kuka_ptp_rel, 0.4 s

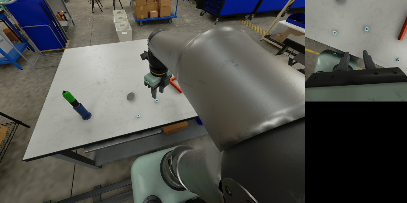R joints 22 -16 21 125 6 71 -33, 328 23 161, 1 0 -100, 50 -87 1, 36. Torso joints 305. Base. Camera 4 131 548, 58 -15 -80, -25 -97 0

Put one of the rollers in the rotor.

PTP_REL {A1 -5.26, A2 4.61, A3 7.95, A4 5.50, A5 0.41, A6 -10.35, A7 4.53}
